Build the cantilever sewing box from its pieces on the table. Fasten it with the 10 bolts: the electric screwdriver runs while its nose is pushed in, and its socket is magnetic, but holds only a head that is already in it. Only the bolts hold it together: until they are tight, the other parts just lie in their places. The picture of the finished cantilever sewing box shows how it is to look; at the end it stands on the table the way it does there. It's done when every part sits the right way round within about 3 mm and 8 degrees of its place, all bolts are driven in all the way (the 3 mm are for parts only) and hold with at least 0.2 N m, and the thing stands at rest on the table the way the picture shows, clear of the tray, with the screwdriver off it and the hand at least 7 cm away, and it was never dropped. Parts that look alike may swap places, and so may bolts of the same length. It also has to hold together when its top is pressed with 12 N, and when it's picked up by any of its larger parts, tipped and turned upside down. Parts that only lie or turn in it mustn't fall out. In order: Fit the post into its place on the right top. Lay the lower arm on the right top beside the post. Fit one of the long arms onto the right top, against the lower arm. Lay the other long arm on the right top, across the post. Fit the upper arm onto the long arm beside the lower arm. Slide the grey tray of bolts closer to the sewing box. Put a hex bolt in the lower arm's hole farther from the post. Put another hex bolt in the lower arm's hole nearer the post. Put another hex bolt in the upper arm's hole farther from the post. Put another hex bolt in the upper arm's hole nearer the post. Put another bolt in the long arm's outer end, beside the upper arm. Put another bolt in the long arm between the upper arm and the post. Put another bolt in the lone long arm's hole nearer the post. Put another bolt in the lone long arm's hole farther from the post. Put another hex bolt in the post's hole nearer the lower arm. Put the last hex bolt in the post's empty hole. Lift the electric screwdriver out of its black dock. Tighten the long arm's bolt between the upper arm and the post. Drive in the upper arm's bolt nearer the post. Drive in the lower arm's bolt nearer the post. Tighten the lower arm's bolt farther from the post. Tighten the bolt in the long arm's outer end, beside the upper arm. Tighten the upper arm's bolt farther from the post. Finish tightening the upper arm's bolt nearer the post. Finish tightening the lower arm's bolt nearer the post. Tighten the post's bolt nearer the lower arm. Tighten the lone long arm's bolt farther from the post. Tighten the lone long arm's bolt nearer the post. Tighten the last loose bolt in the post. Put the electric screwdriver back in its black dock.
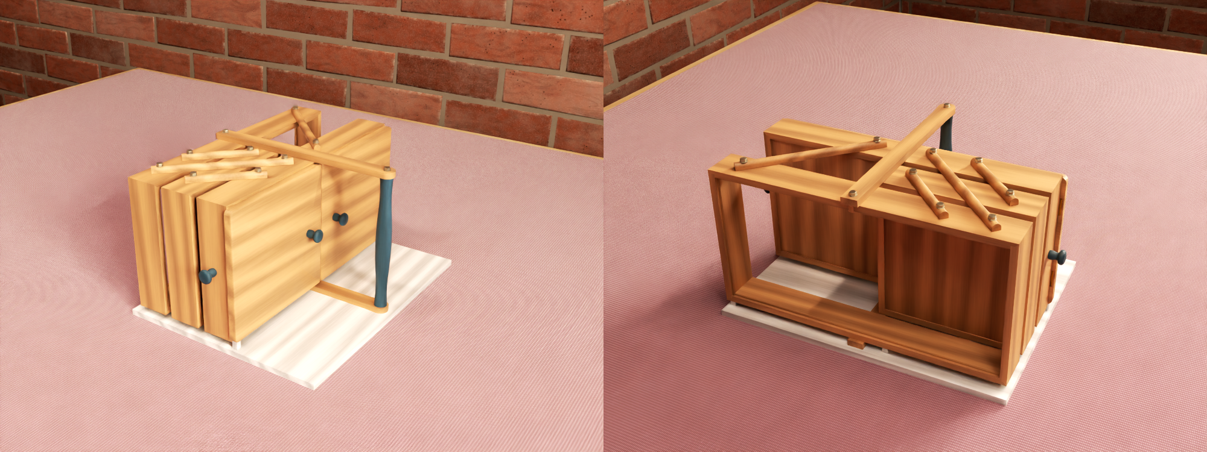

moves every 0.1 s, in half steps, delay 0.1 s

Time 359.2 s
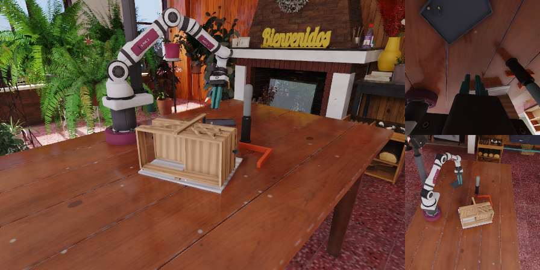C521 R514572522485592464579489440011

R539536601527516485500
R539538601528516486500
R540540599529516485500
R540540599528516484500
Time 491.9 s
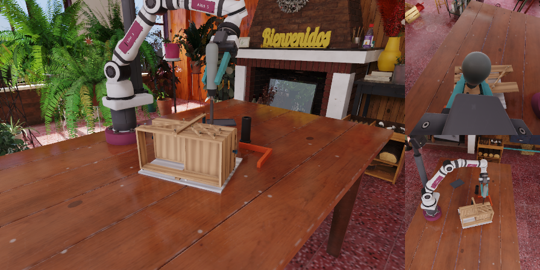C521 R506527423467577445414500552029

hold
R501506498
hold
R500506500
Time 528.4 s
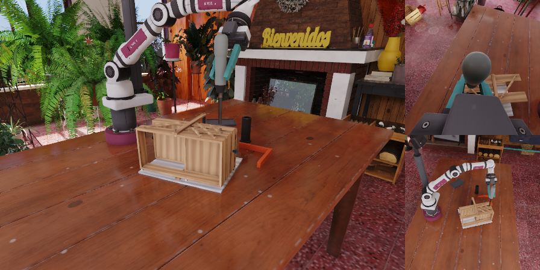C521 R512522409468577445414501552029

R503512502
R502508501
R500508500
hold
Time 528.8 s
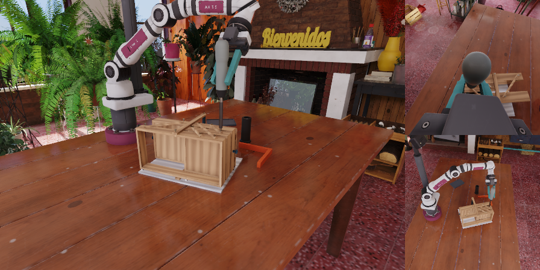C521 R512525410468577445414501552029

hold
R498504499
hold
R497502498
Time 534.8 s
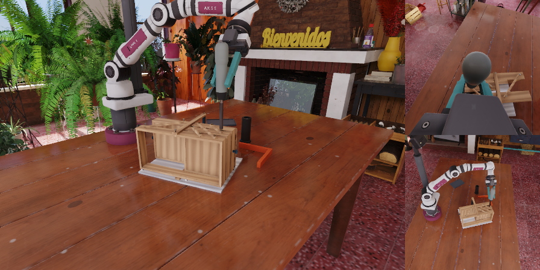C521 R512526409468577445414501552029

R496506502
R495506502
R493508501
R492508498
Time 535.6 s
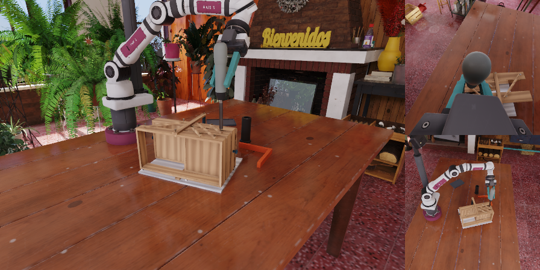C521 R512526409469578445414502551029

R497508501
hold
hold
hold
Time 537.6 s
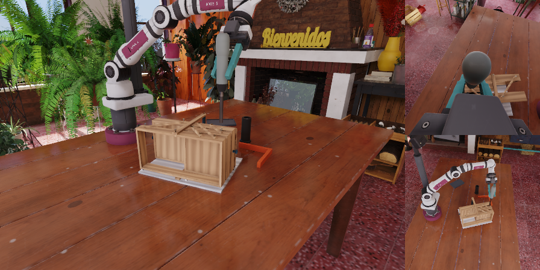C521 R512521409467577445414500552029

hold
hold
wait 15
R502502501
R504512500
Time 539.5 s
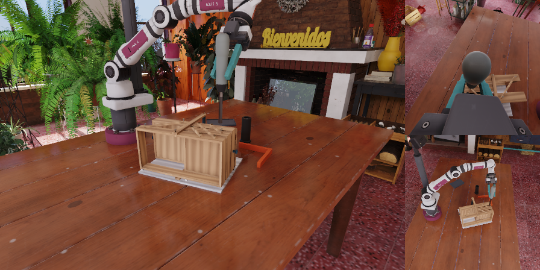C521 R512521409466576445414499552029

R507516499
R504514500
R502510501
R500508500
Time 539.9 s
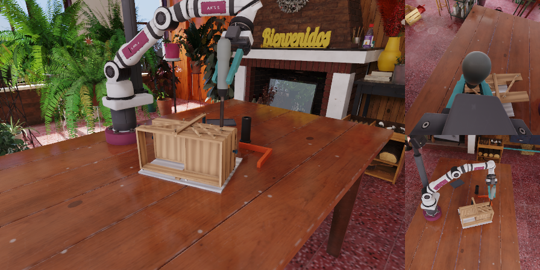C521 R513524409466576445414499552029

R500506500
hold
hold
R498500499
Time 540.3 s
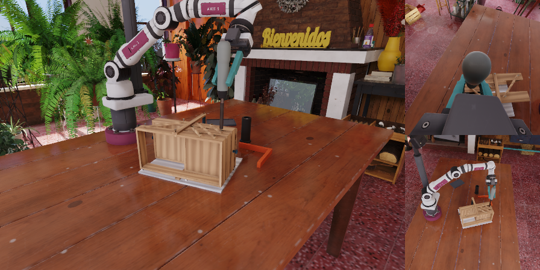C521 R513525409466576445414499552029

hold
hold
hold
hold
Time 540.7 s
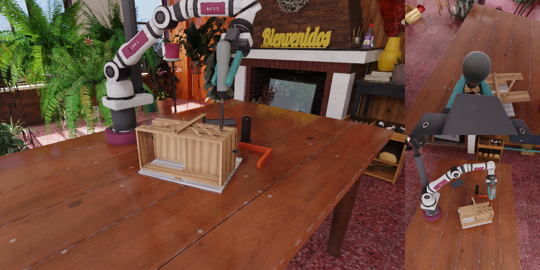C521 R513525409466577445414499552029

hold
hold
R498504499
R498508499
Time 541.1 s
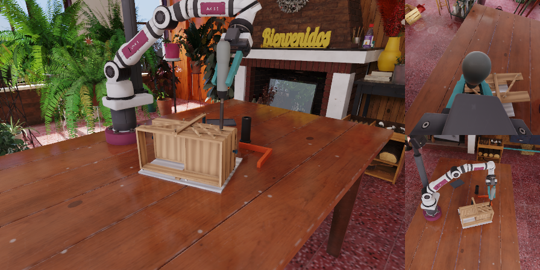C521 R513525409466577445414499552029

hold
hold
R498506499
hold
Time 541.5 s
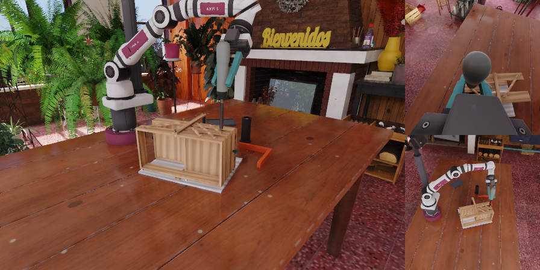C521 R513526409467577445414500551029

hold
hold
R498506499
R498508499
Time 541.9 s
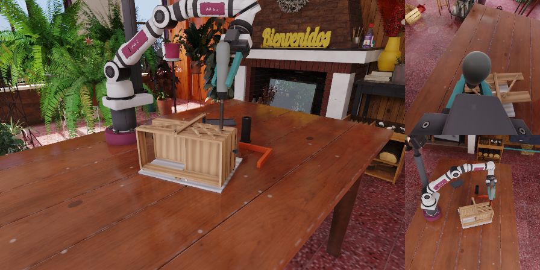C521 R513526409467577445414500551029

hold
hold
hold
hold
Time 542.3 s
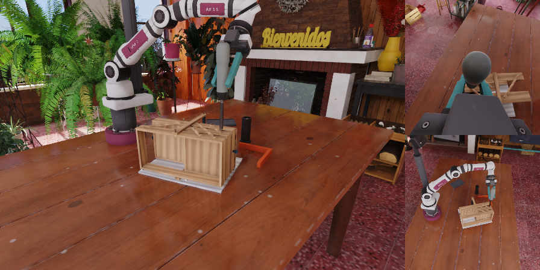C521 R513526409467577445414500551029

hold
hold
hold
hold
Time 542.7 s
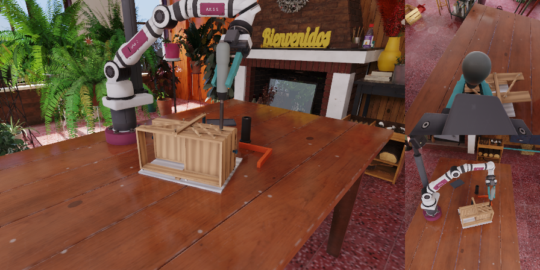C521 R513526409467577445414500551029

hold
hold
hold
hold
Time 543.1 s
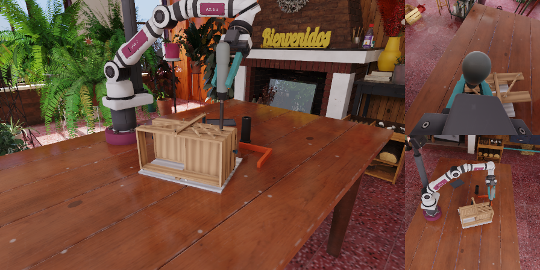C521 R513526409467577445414500551029

hold
R498506496
hold
R498506499
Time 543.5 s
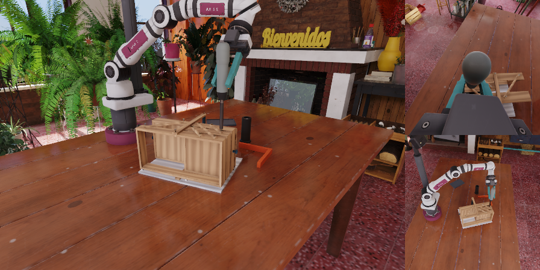C521 R513526409467577445414500551029

hold
R497506501
hold
R496506500
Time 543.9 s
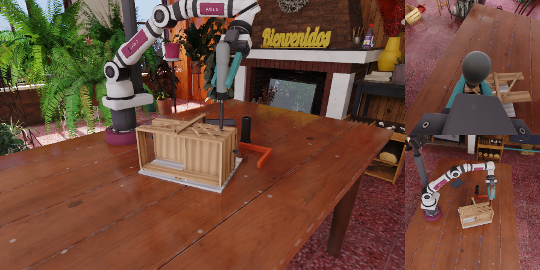C521 R513526410467577445414500552029

R494508499501500503500
R495506497
hold
R498508496
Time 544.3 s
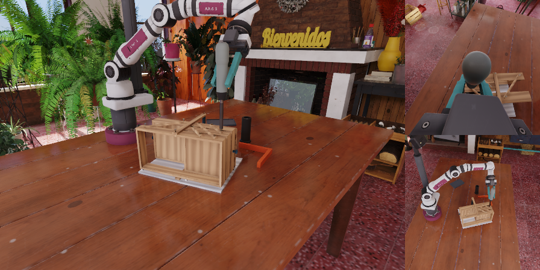C521 R512526409468577445414501551029

hold
R498506499
hold
hold
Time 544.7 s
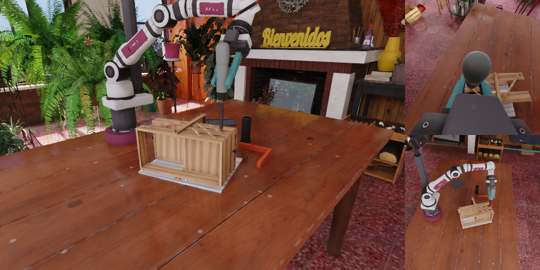C521 R512526409467577445414500551029

hold
hold
hold
hold
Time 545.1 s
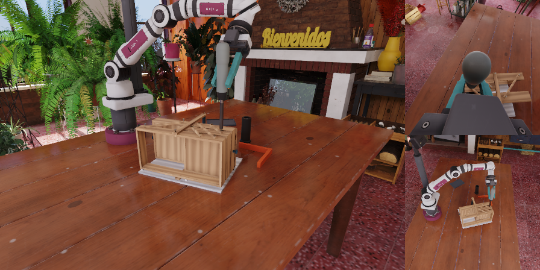C521 R513526409467577445414500551029

hold
hold
hold
hold
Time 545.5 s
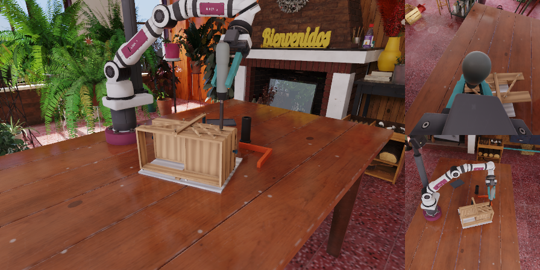C521 R513526409467577445414500551029

hold
R498506496
R499506497
hold
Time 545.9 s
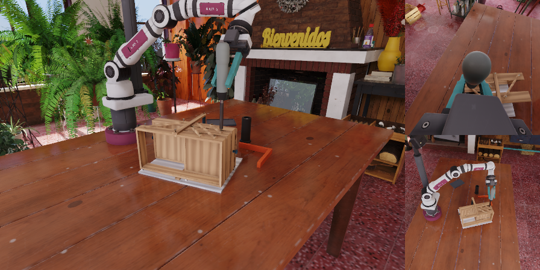C521 R513526409467577445414500551029

R499506502
R498506503
R496506502
R493506501
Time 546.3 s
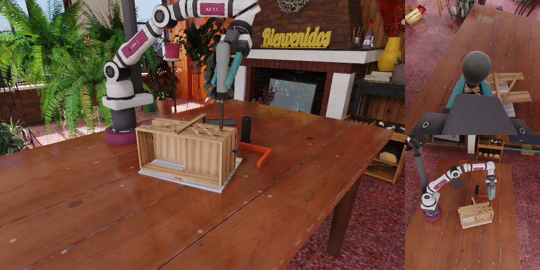C521 R513526410467576444414500551029

hold
R492508498
R493508496
R496508495
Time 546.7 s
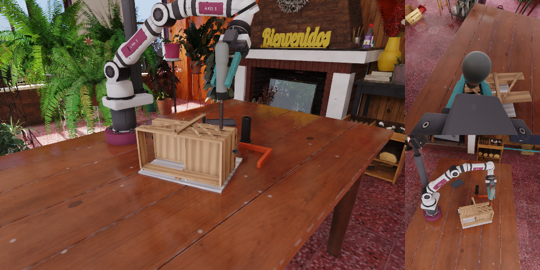C521 R512526409468577445414501551029

R498508495
R498508499
hold
hold
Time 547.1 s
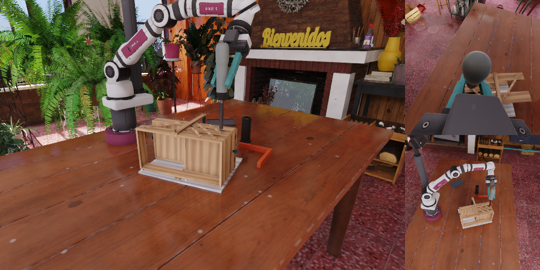C521 R512526409467577445414500551029

hold
hold
hold
hold
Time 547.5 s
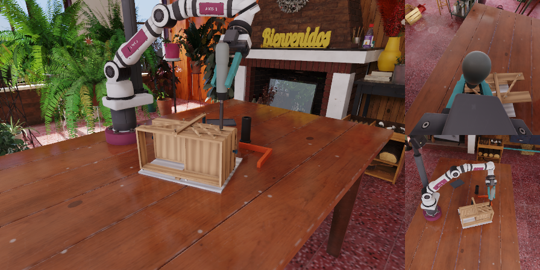C521 R512526409467577445414500551029

hold
hold
hold
hold
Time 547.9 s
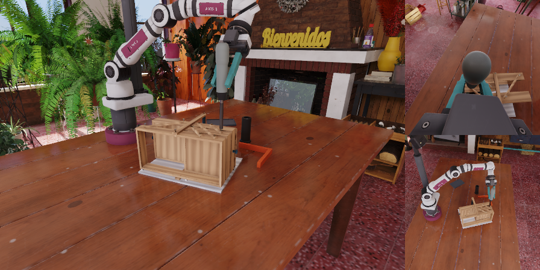C521 R512526409467577445414500551029

hold
hold
hold
hold
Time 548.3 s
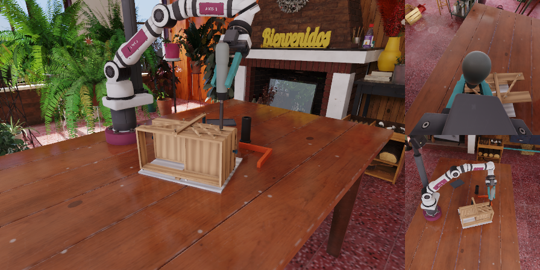C521 R512526409467577445414500551029

R497508501
hold
hold
hold
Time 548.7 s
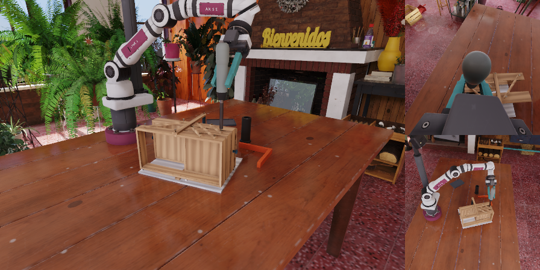C521 R512526409467577445414500551029

hold
hold
hold
hold
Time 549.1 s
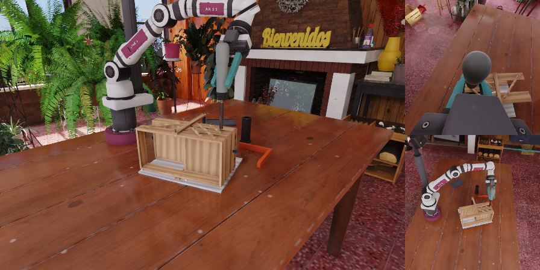C521 R512526409467577445414500551029

R498510499
hold
hold
hold
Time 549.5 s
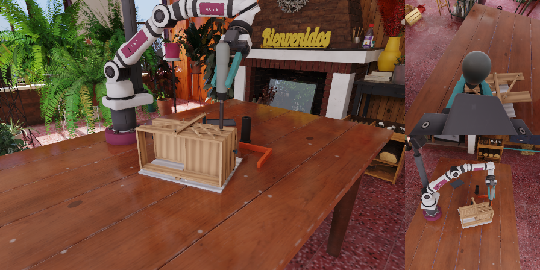C521 R512526409467576445414500551029

R496508500
hold
hold
hold
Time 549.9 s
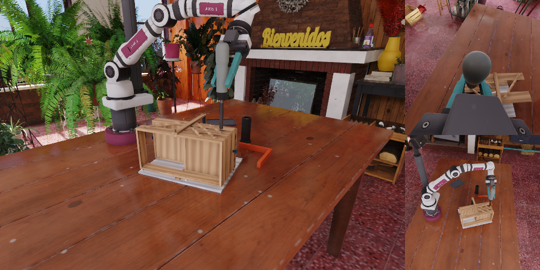C521 R512526409467577445414501551029

R498510499
hold
hold
hold
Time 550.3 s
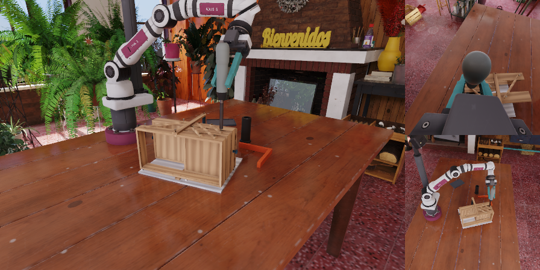C521 R512526409467577445414500551029

R496508500
hold
hold
hold
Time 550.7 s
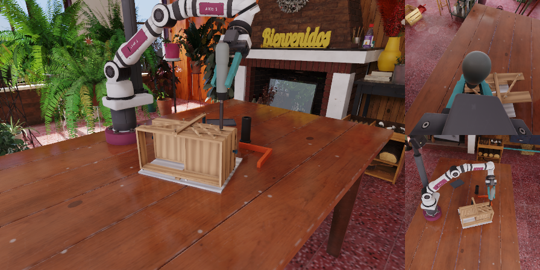C521 R512526409467577445414501551029

hold
R498510499
hold
hold
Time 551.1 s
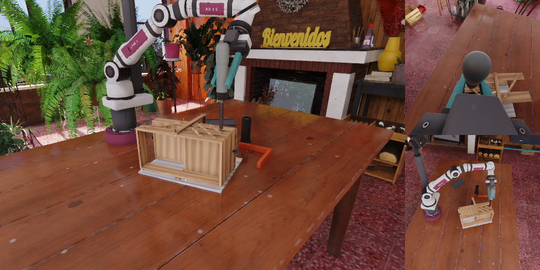C521 R512526409467577445414500551029

R496508500
hold
hold
R498510499
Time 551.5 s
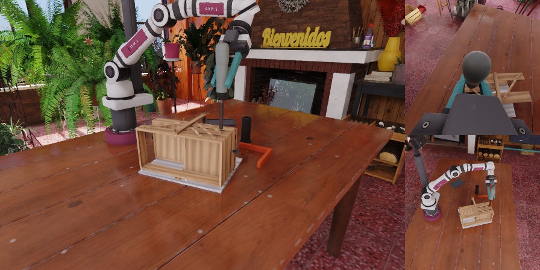C521 R512526409467577445414501551029

hold
hold
hold
R496508500
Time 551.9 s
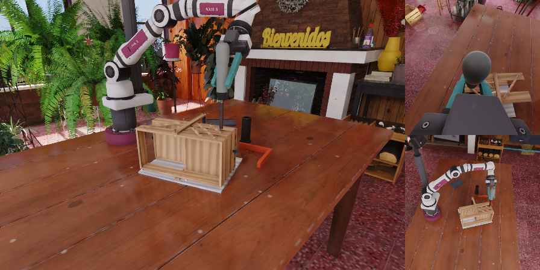C521 R512526409467577445414500551029

hold
hold
hold
hold
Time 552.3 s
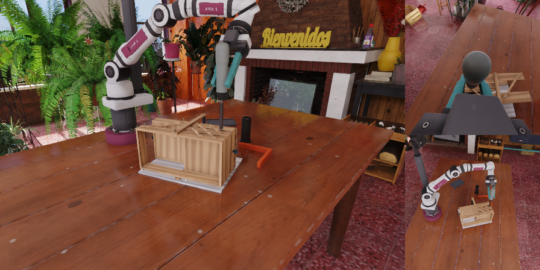C521 R512526409467577445414501551029

hold
hold
hold
hold
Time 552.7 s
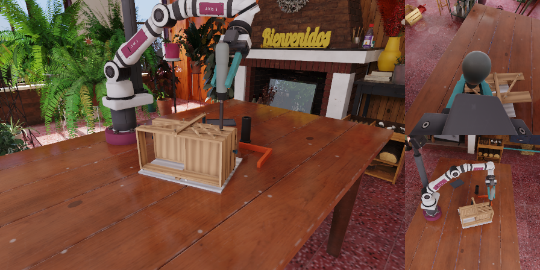C521 R512526409467577445414501551029

hold
hold
hold
R498508499
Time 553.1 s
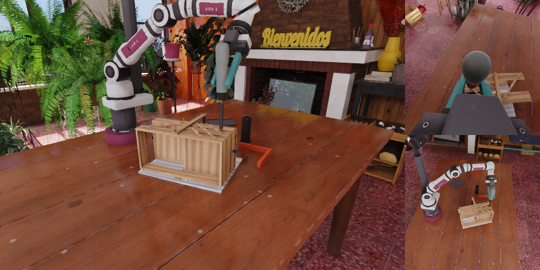C521 R512526409467577445414501551029

R503508499
R503496499
R503474499
R500466500
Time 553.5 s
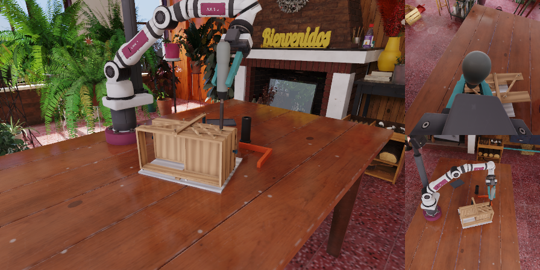C521 R513525409466576445414499551029

R498472499
hold
R496498500
hold
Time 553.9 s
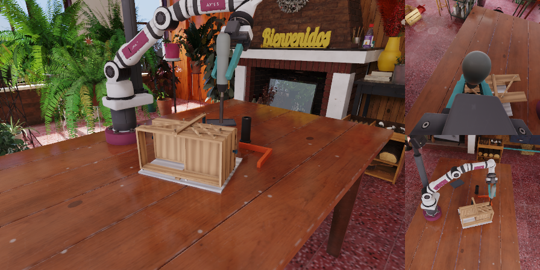C521 R513521409466576445414499551029

hold
hold
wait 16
R500506500
R502514501
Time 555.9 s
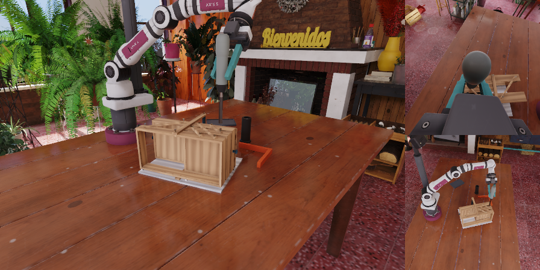C521 R512521409466576445414499551029

R502514501
R502512501
R502508501
R500506500
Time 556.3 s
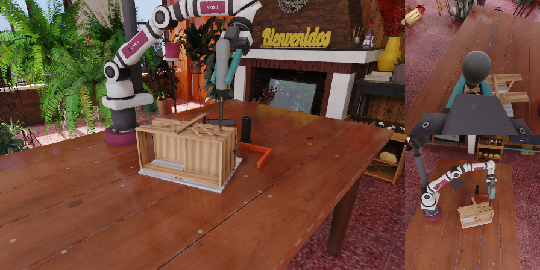C521 R512525409466576445414499551029

R500504500
R500502500
hold
R498502499
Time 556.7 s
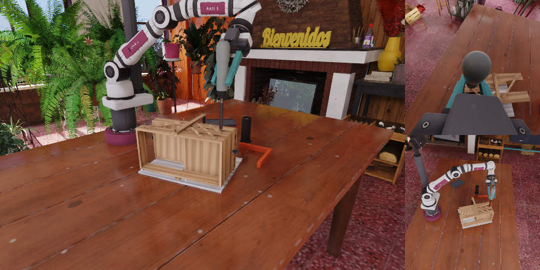C521 R512525409466577445414499551029

hold
hold
hold
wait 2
R498502499
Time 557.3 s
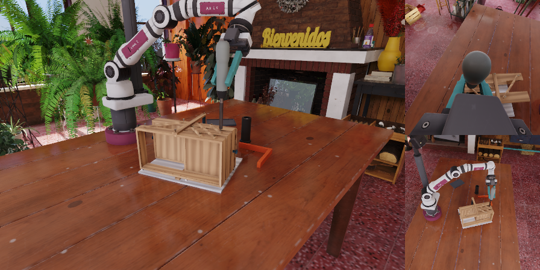C521 R512525409467577445414499551029

R498506499
R498508499
hold
hold
R498506499
